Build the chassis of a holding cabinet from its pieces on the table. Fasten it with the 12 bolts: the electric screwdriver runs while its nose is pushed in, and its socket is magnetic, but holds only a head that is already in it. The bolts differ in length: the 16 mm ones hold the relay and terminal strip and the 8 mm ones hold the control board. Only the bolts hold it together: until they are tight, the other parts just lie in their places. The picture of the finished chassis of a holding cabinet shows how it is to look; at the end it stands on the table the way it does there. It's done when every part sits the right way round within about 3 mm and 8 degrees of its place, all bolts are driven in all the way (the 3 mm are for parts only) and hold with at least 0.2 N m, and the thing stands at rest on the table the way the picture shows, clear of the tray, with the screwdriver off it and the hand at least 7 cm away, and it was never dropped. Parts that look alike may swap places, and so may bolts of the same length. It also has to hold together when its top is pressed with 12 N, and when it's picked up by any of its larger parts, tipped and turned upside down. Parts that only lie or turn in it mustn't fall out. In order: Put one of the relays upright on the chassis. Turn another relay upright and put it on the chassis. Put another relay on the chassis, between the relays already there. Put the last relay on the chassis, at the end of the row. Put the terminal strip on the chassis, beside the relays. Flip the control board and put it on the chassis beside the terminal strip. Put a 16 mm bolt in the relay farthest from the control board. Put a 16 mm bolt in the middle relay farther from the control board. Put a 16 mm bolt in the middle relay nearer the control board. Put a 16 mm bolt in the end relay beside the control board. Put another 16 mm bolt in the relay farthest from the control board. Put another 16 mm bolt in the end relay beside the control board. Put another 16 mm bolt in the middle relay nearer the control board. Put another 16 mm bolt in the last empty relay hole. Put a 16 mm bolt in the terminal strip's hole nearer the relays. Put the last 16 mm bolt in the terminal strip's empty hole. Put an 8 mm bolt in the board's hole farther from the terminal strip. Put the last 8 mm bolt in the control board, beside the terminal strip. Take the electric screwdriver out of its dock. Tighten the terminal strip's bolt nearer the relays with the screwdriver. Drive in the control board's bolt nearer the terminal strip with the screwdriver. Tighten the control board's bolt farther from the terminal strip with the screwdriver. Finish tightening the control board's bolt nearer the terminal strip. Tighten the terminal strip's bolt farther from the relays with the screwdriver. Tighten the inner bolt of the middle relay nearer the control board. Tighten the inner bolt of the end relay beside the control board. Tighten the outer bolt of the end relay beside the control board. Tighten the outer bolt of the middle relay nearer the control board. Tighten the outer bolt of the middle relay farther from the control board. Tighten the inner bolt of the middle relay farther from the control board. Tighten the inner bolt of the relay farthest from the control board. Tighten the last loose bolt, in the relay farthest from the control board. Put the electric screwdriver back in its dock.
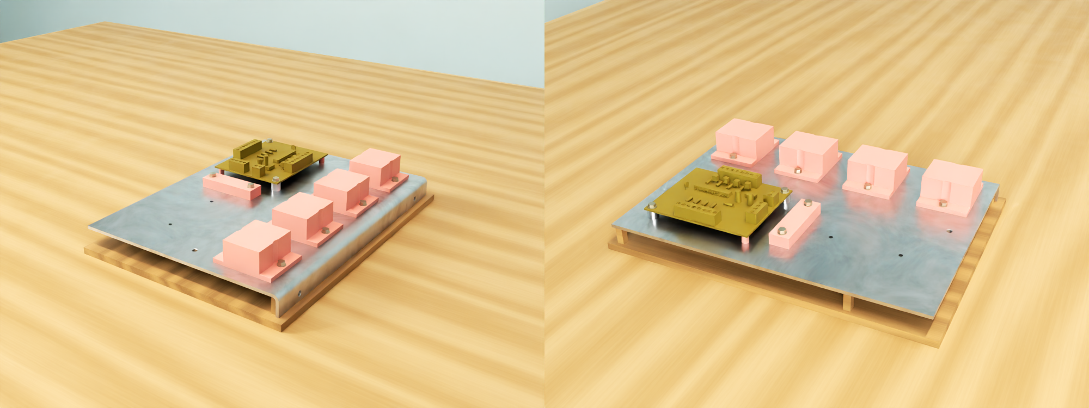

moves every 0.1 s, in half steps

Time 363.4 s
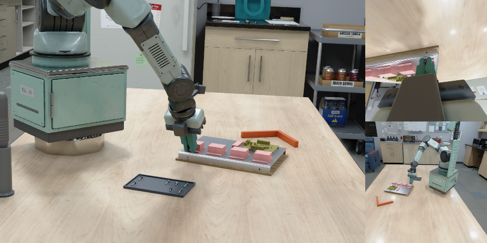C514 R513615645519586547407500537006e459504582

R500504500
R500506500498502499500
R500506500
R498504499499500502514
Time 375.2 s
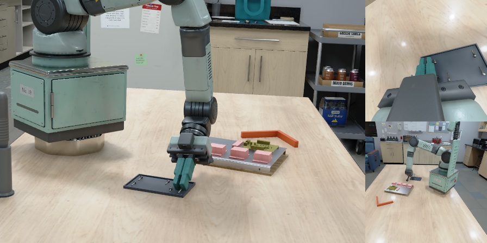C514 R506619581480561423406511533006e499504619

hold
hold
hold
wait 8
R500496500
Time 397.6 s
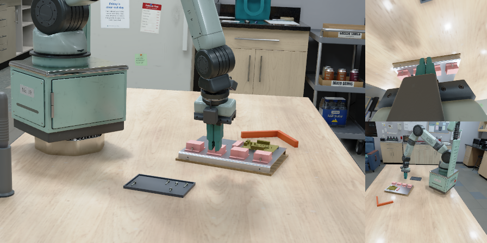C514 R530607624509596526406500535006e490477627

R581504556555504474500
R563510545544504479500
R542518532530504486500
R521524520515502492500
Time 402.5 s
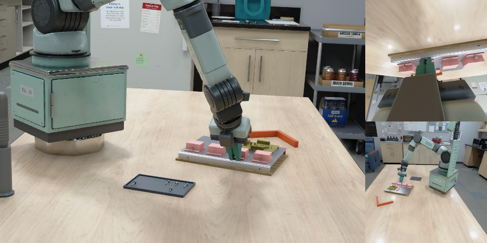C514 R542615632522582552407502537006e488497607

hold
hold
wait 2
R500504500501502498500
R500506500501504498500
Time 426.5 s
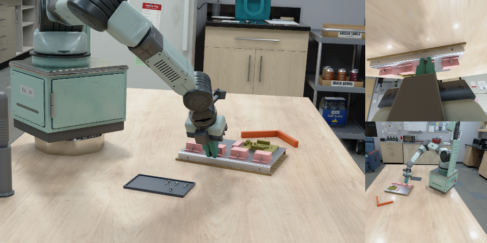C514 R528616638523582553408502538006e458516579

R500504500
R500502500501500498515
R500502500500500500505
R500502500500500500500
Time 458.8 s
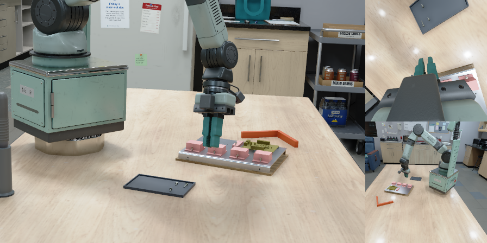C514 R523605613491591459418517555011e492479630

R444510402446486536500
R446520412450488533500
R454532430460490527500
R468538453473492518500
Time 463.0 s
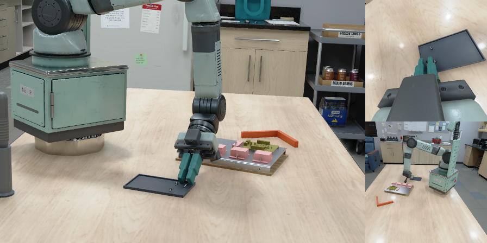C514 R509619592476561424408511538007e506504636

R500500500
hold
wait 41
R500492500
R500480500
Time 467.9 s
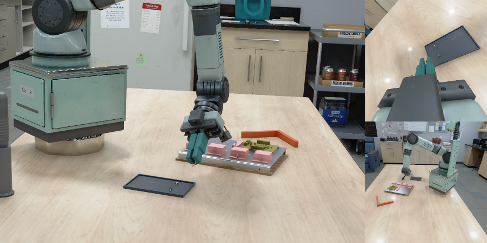C514 R515606599481558421418535545006e505494642

R545464572481526439500
R545476576485524436500
R545484581490524435500
R544494582496522433500
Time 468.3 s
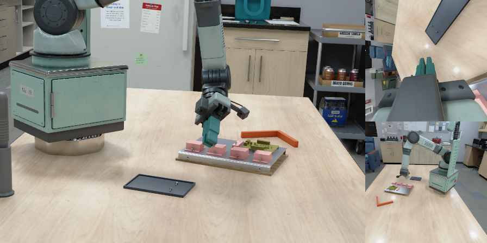C514 R525602616494556418454572553006e505491656

R540500581503522432500
R541500583510522431500
R538498584518520433500
R537496588525520437500
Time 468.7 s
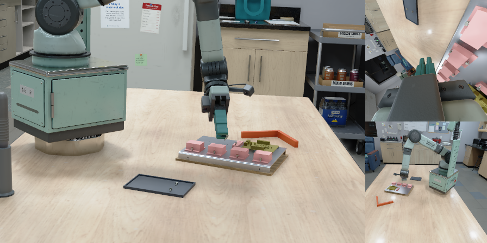C514 R533601635511563423503577563006e504488667

R535498591532522440500
R533500590538522443500
R531504589544522448500
R528506590552522454500
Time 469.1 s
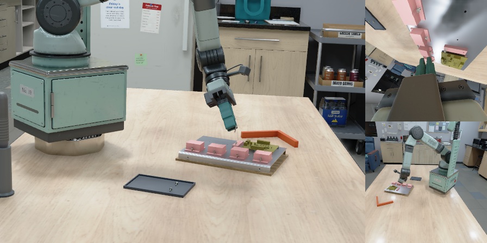C514 R541602655528575440543546578006e501482671

R526512587554520464500
R523516579552520472500
R517524560543516481500
R511534541530510488500
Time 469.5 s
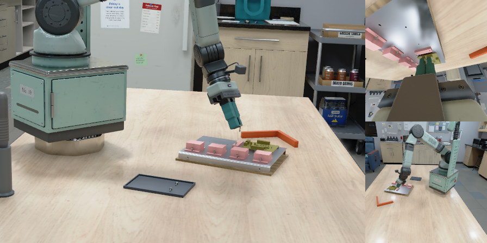C514 R545606670537586464559508581006e500480668

R504534518516504495500
R501526507
R500520500
R501512498
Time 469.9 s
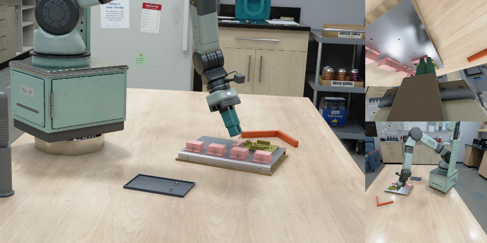C514 R546611672538587468560503580006e502485667

R501506498
hold
hold
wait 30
R500500500497500496500
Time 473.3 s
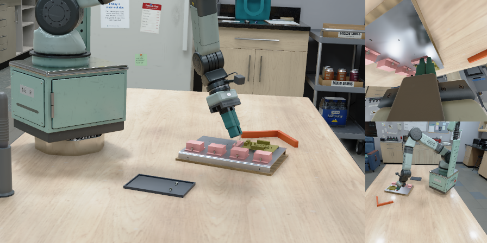C514 R546612672538587468559503580006e503486667

R500502500
R500504500
R500504500
R500506500
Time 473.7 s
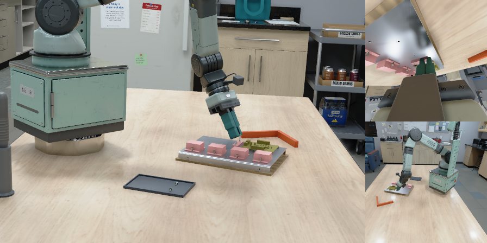C514 R546613672540586467560503580006e503486668

R500506500
hold
hold
hold
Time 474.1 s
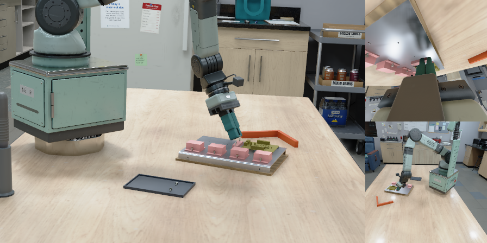C514 R546613672540586467560503580006e504487668

hold
Re503504490
hold
hold
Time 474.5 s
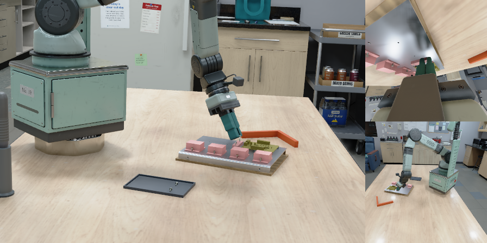C514 R546613672540586467560504580006e504487667

hold
hold
hold
hold
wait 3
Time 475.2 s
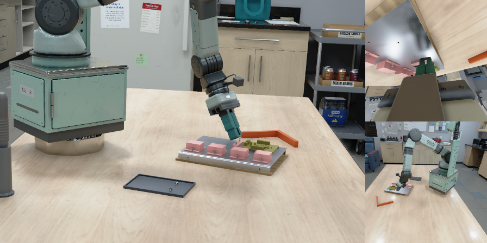C514 R546613672540586467560503580006e504487667

hold
R500504500
R500506500
R500506500
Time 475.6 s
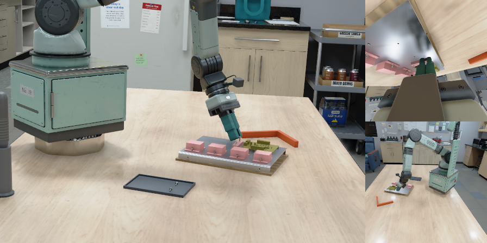C514 R546614672540586467560503580006e504488667

R500506500
hold
R501502498500500500514
R500502500500500500505
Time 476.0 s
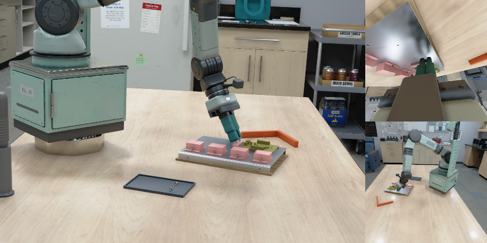C514 R546615672540586467560503580006e504489667

R500500500
hold
hold
hold
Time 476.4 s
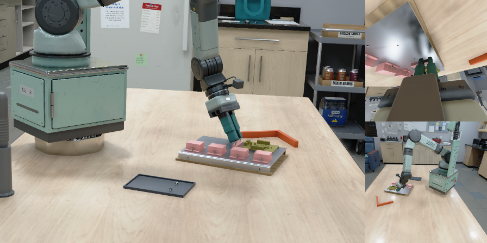C514 R546615672540586467560503580011e505489667

hold
hold
hold
hold
hold
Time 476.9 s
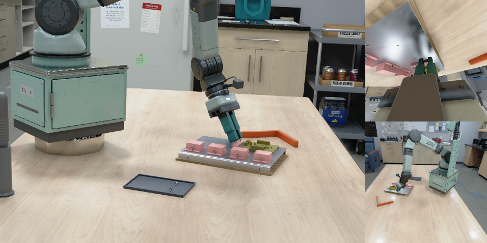C514 R546615672540586467560503580011e505489667

Re505506480
hold
hold
hold
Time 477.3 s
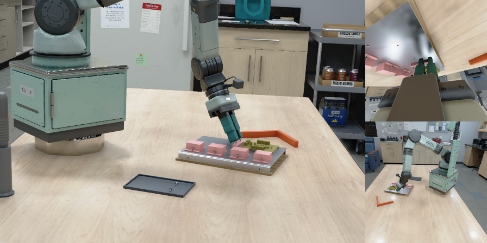C514 R546615672540586467560503580011e505490664

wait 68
R500490500
R501476498
R496458485494494504500
R490448466484486510500
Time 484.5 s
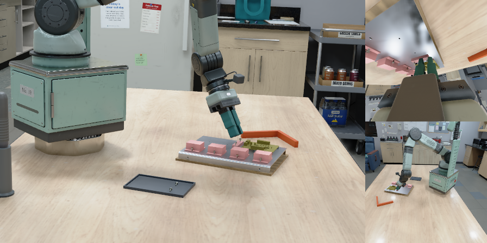C514 R546610670539585466558506581011e503485664

R483450436472474520500
R474464409463464529500
R468482399461458537500
R463494394460456540500
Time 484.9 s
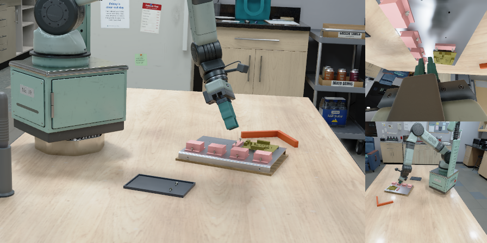C514 R540602653533583455532535588011e498477661

R461498395462458544500
R462496402466460546500
R460498406467460548500
R455502406470460550500
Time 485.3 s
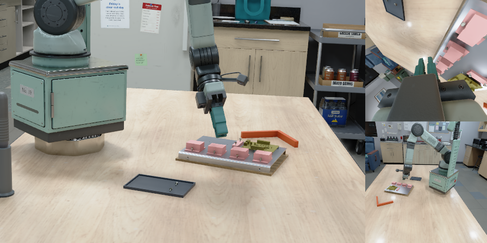C514 R531601630521578441487562578011e498477657

R455502408474462552500
R452500409475464555500
R448500411478466556500
R446500412481466560500
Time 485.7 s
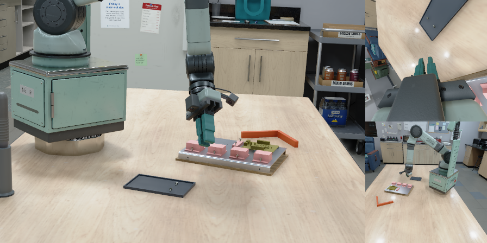C514 R520602610507573432442559556011e499479653

R446502417485466562500
R446504417489468562500
R446514421492472561500
R446526424494472562500
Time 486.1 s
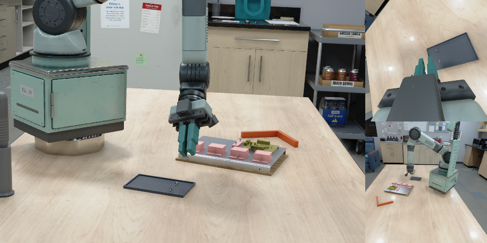C514 R508603592492566426410527534011e501484647

R456538440497478550500
R467544459500486536500
R483540480500492518500
R495532493
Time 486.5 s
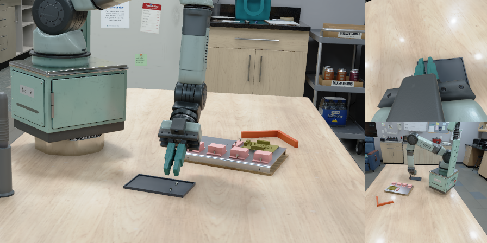C514 R500612582483562423402500522011e505495642

R500518500
R501506503500500500500
hold
hold
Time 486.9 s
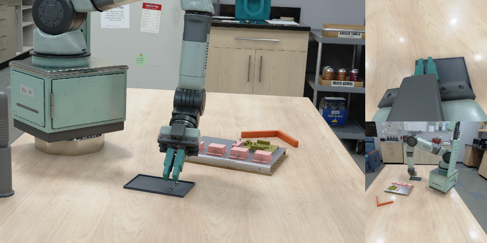C514 R500614582483562423402500522011e506498642

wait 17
R500502500
R501510498
R502520496
R501524498
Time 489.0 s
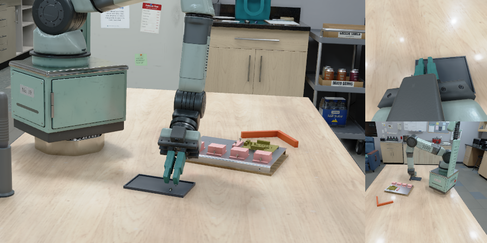C514 R501616582483562423402500522011e507500641

R500522500
R500514500
R498508499500500500489
hold
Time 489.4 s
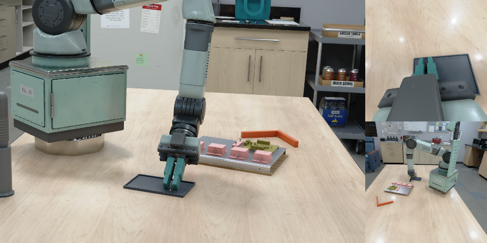C514 R500620582483562423402500522011e507503641

hold
hold
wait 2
R502502501500500500500
hold
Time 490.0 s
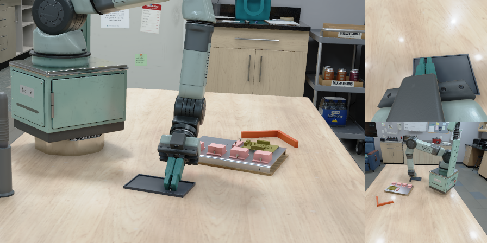C514 R500620582483561423402500522006e507503641

hold
hold
hold
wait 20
R500496500
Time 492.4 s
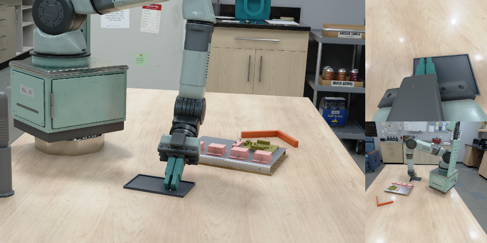C514 R500620582483561423402500522006e508503641

R502484501
R509466504504492500500
R526448515510476498500
R542442528516460499500
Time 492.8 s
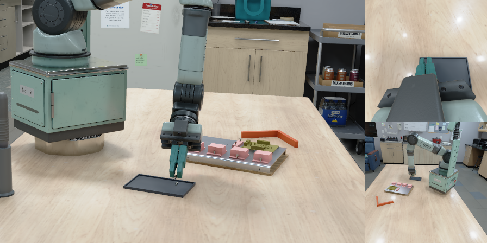C514 R504611584493566425400500509006e505495642

R554450540524446501500
R561464548530436504500
R563476552530434506500
R565486553529434510500
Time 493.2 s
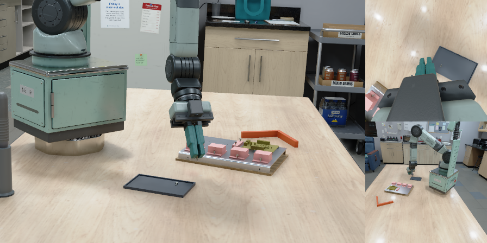C514 R518604595522580444407499463006e495478640

R560496555525434513500
R560498559523432516500
R560500559522434518500
R562500560521432521500
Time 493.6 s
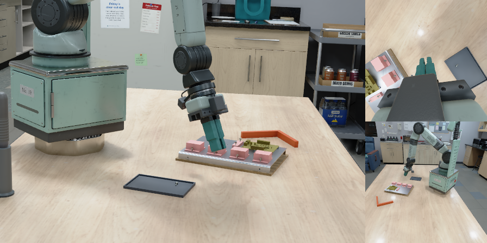C514 R531603607532591474437499422006e490473636

R563502563519432525500
R560502564513434527500
R559502565509434527500
R559502570506434528500
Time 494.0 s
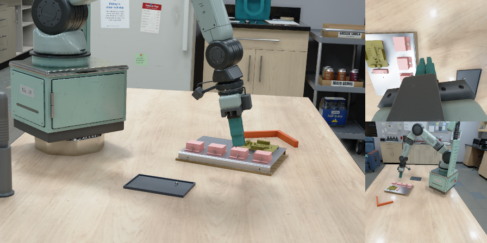C514 R544603622519598496484499401006e493475639

R558502572504434529500
R554500570499436529500
R555500573495434529500
R551500573491436527500e539556564
